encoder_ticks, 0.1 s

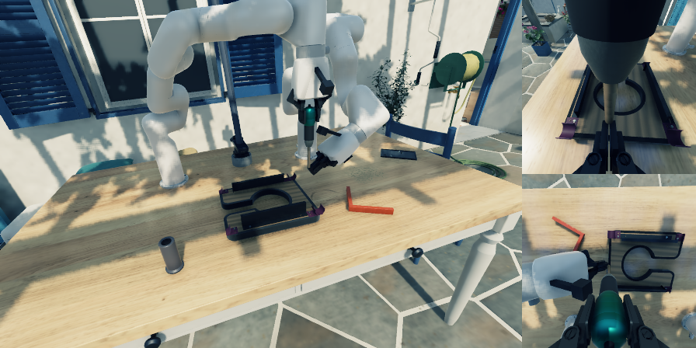R joints 39 30 20 63 -10 88 57, 444 142 316, 1 -1 -100, -2 -100 1, 36. L joints 0 5 -2 140 68 65 -140, 445 167 137, 0 -84 -54, -100 0 1, 2. Camera 1072 -184 487, -86 22 -46, 29 95 -8
2487,2389,2273,2770,1929,3051,2699,36,2050,2101,2022,3643,2823,2785,454,2

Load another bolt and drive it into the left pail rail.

2487,2390,2274,2766,1930,3055,2698,0,2050,2101,2022,3643,2823,2785,454,16
